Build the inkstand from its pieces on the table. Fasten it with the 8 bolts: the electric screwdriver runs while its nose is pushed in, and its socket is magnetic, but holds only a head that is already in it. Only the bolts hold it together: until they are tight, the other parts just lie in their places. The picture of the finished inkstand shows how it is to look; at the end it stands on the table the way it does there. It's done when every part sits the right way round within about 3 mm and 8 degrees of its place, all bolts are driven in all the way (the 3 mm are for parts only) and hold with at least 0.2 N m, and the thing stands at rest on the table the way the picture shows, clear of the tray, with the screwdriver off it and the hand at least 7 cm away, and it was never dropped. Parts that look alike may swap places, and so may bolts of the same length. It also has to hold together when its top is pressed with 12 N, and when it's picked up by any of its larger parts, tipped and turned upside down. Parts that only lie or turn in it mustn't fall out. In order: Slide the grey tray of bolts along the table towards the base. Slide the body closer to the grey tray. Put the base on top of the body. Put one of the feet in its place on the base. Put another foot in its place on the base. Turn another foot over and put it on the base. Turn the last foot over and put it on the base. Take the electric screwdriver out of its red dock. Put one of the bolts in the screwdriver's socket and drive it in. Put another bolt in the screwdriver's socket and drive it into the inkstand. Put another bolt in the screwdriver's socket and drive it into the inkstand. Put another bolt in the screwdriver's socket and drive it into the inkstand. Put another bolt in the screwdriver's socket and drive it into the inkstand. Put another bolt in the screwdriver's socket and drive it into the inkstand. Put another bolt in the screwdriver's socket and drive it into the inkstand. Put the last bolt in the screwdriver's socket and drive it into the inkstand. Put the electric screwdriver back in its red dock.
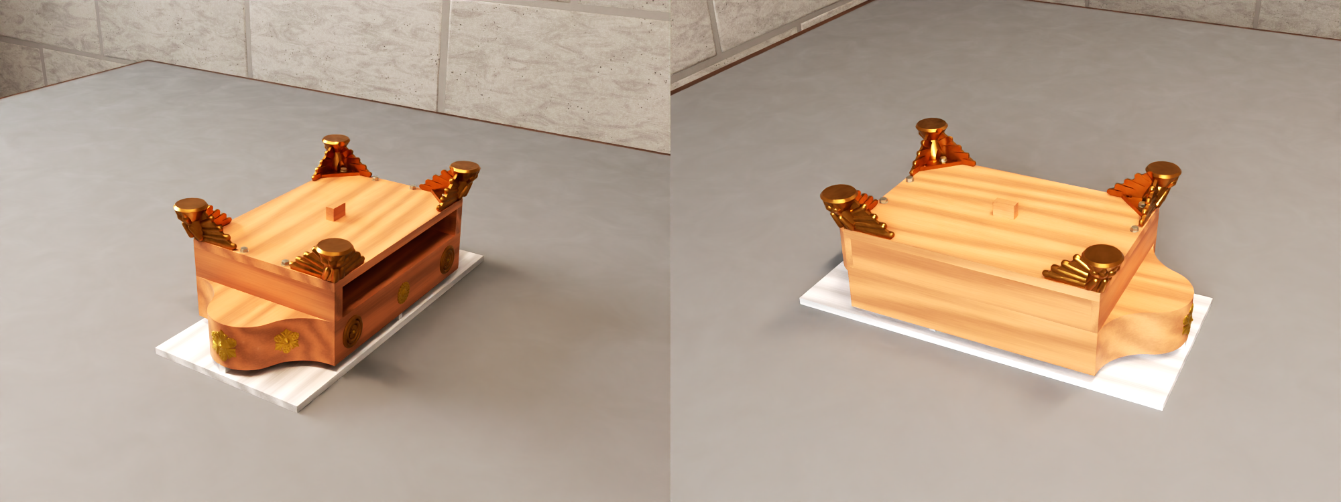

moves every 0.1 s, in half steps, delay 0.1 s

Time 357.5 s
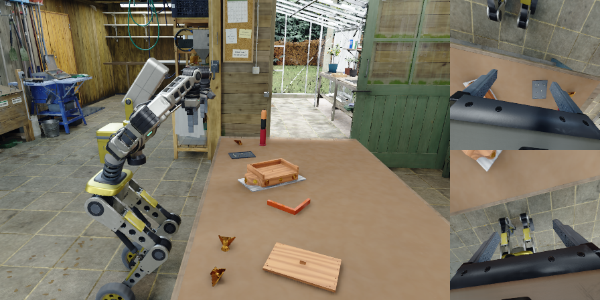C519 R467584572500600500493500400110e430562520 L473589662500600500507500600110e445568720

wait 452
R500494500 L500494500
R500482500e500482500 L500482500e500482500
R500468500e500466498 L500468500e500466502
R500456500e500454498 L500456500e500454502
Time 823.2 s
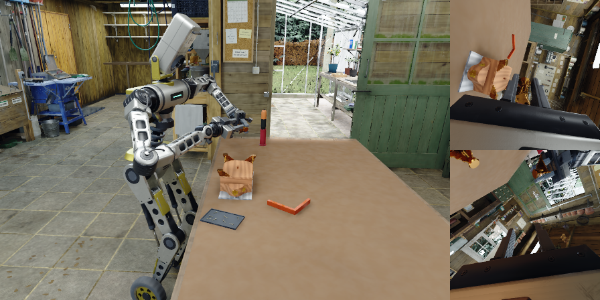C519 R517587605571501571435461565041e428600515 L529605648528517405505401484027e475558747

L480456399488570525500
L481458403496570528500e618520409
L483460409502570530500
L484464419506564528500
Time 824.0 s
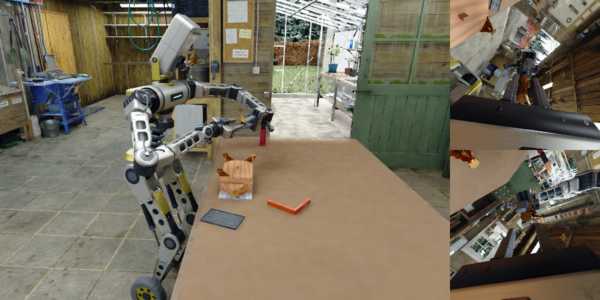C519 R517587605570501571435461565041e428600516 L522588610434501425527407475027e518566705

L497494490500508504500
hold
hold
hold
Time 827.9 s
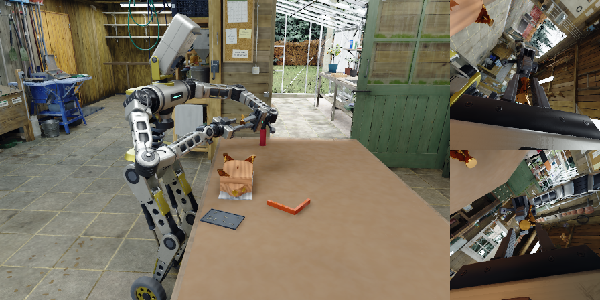C519 R518587607570498571435460564041e430603518 L522587608430500429528408473027e519566703

R515500517502500500500
R515500515
hold
R502500504
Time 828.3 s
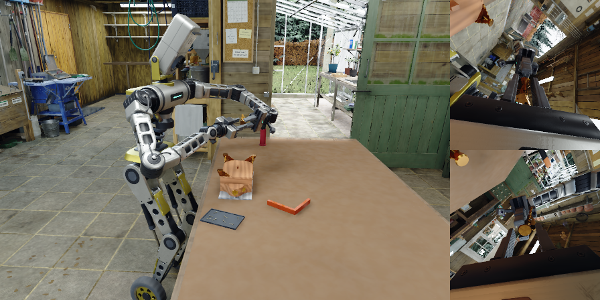C519 R521587610570497571434459563041e433605521 L522587608430500429528408473027e519566703

R500500500500500500460
R500498500500500500460
R500500500500500500472
hold
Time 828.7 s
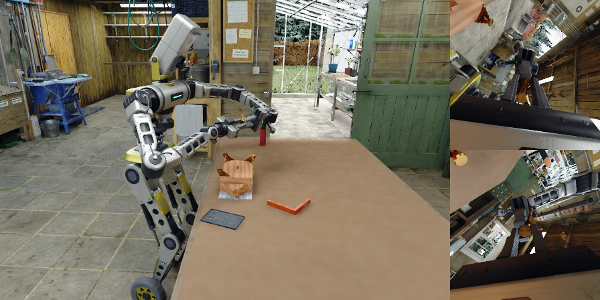C519 R522587611570497571434459563027e434605522 L522587608430500429528408473027e519566703

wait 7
L500500500500500500515
hold
hold
hold
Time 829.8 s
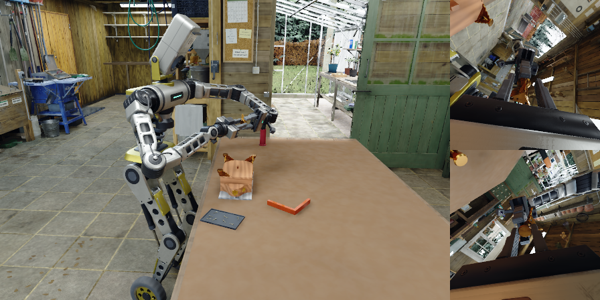C519 R522587611570497571434459563027e434605522 L522587608430500429528408473042e519566703

L502500502
L504500506
L509500511
L519500519
L528500526
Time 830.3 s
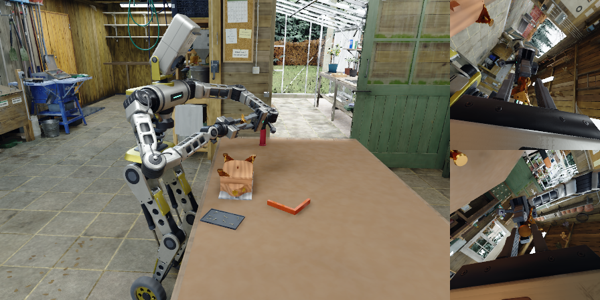C519 R522587611570497571434459563027e434605522 L523587610430500429528408473042e519566703

L530502532e500494500
L528502530
R500500500 L515500517
hold
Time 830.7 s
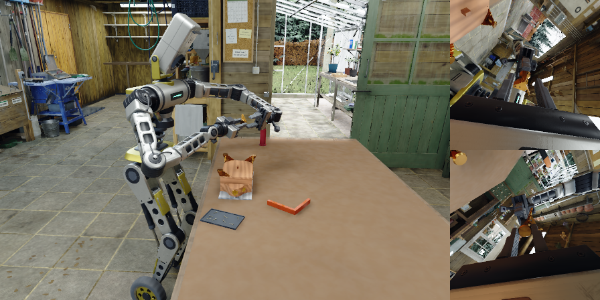C519 R522587611570497571434459563027e433604522 L529587616430500428528408473042e519565703

hold
hold
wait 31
R496500496 L503500510504498500500
R489500489 L508502525510496497500
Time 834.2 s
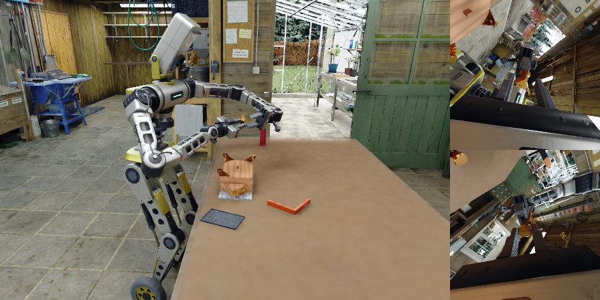C519 R522587611570497571434459563027e433605522 L529588616430500429528408473042e519566703

R488508479494500504500 L514504549518492495500
R496520470485498515500 L520504573525488492500
R505530465474498526500 L525506590531484490500
R513538459466500533500 L527508598535482489500
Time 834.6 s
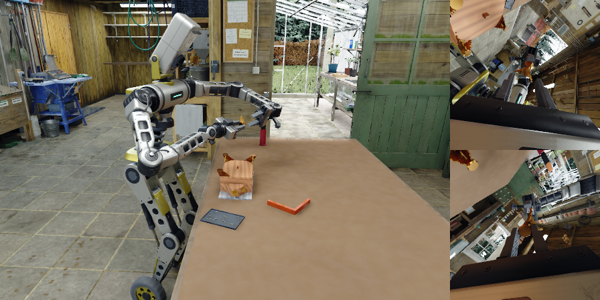C519 R520590605570508571437459566027e433595514 L533588629436515425526412461042e513560716

R515544455461500537500 L530508602537482489505
R514546451459498537500e536418475 L530506602537482489500
R514546449459498539500 L528506604537482489500e459474545
R514544449461500539500 L528508604537482489500
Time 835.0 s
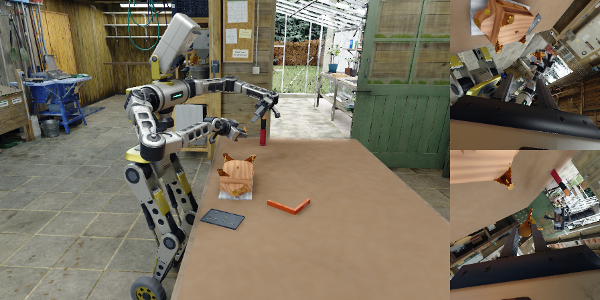C519 R523598597563542565446464576027e438582510 L539590648447537423527422444047e506556726

R512542449461500539500 L530508604537482489500
R512544447459500539500 L530510606537482491500
R512542447459498539500 L528508606537482489504
R510540447459498539500 L530508606537482489500
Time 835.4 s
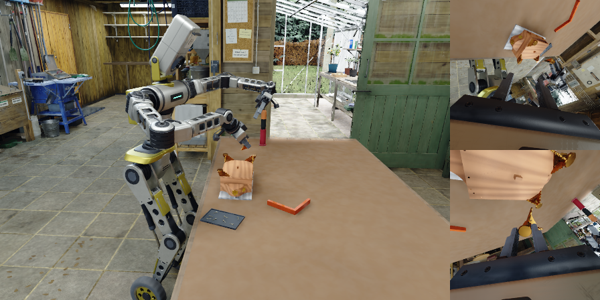C519 R526608585546575547455473585027e447572511 L545592671462561431531438428047e498552733

R508538447461500537500 L530506606537482489500
R510538447461500537500 L530506608537482489500e485488511
R508532451465500535500 L528504610537484489500
R507524457468500528500 L530504610537484489500
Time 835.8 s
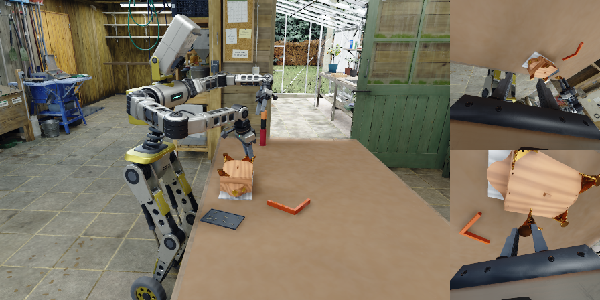C519 R528617574520595522460487591027e459566519 L551593695476581446537456418051e493551737

R505524465474500522500 L530506610537482489500
R506528473481498517500 L530504610537482489500
R503534484489500511500 L528502610539482489500
R502536494494500504500 L530502608539482489500
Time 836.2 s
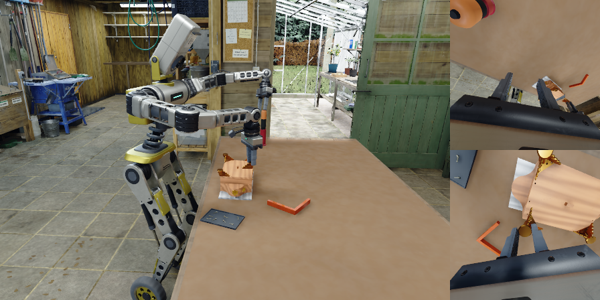C519 R529623566502600503461498592027e467564527 L557594719489594468546476415051e492550738

R500530498 L528502600535484489500
R502522500 L523500589529488492500
R500514500 L517500567524490494507
L513500545518494495500
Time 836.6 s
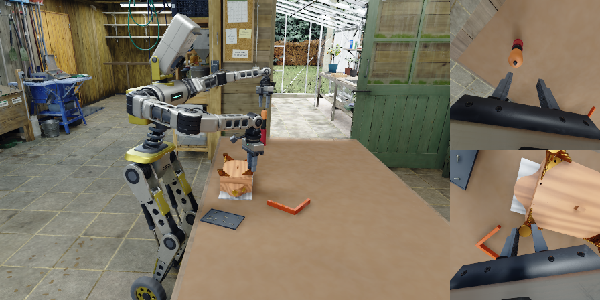C519 R530629565500600500461500592027e468567529 L562595741498600492556494417051e493549738

L510500525510498497500
hold
L502500500502500500500
L500500500
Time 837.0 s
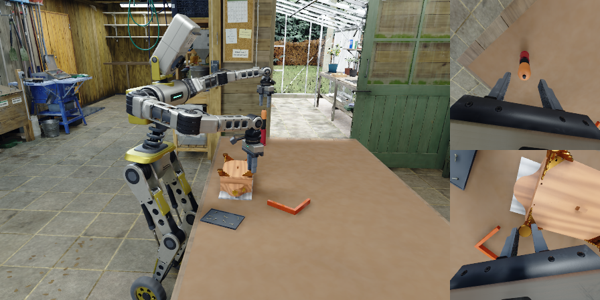C519 R530630565500600500461500592027e468567529 L564594747500600500559500419058e494549737

hold
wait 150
R500500502
R502502502
R502504502
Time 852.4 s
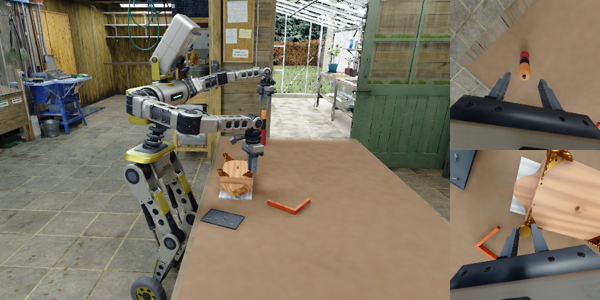C519 R530630566500600500461500592027e468567529 L564594747500600500559500419058e494549737

R500504502
R500504502
R500504500
hold
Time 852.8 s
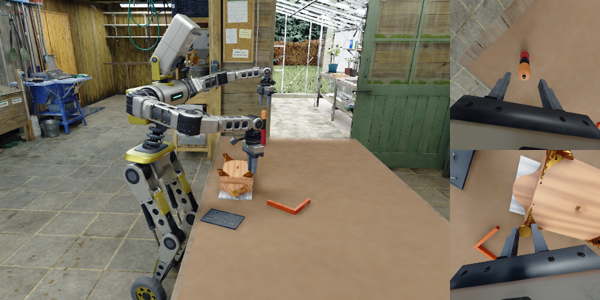C519 R530631566500600500461500592027e468568529 L564594747500600500559500419058e494549737

R500502500
R500502500
R500504500
hold
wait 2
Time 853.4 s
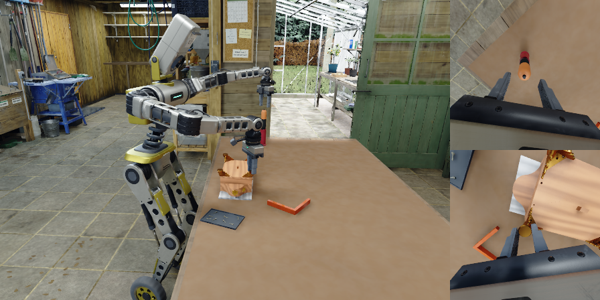C519 R530632566500600501461499592027e468568529 L564594747500600500559500419058e494549737

hold
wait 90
R500502500500500500515
hold
hold
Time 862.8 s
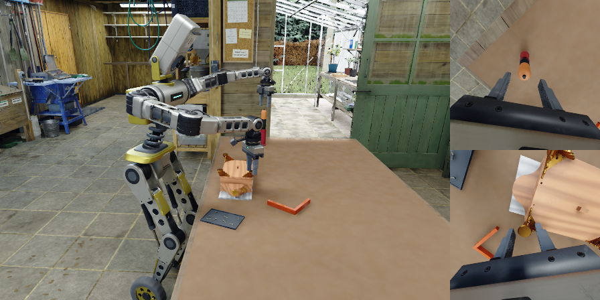C519 R530632566500600501461499592042e468568529 L564594747500600500559500419058e494549737

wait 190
R502494500
R502480500
R500464496500496500500
R493452486500486500500
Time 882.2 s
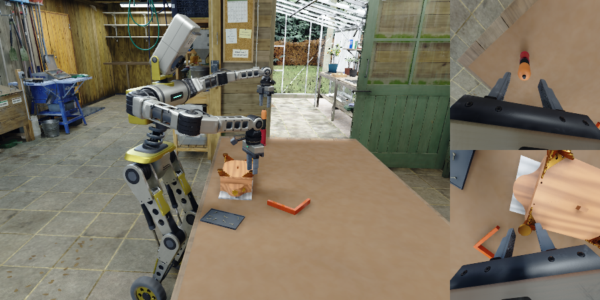C519 R530630566500600501461499592042e468567529 L564595747500600500559500419058e494549737

R484456471500472500488
R474478448500452500500
R465500430500438500492
R460514423500430500500
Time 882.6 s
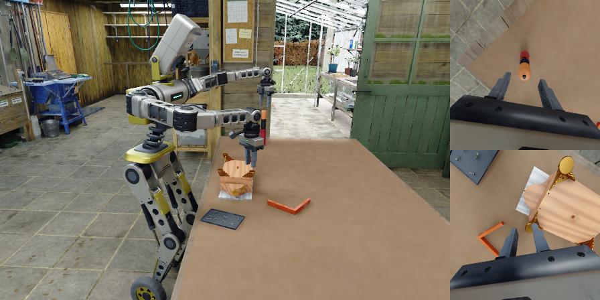C519 R526622557500600500437500578021e461563520 L564595747500600500559500419058e494549737

R460524423500428500500
R460534423500428502500
R462544423500428502500
R464552422500426500500
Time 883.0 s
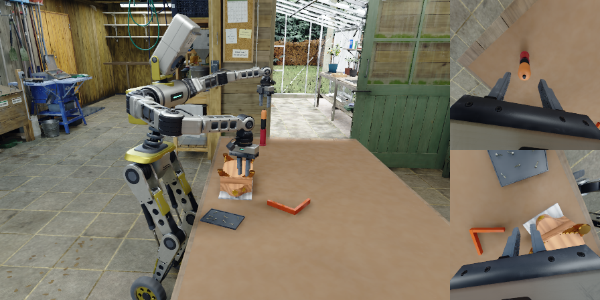C519 R518627543500600500409500541021e453565513 L564594747500600500559500419058e494549737

R464556422500428500500e454510473
R462556423498428500500 Le498494500
R462554425500428500500
R464552426500432500500
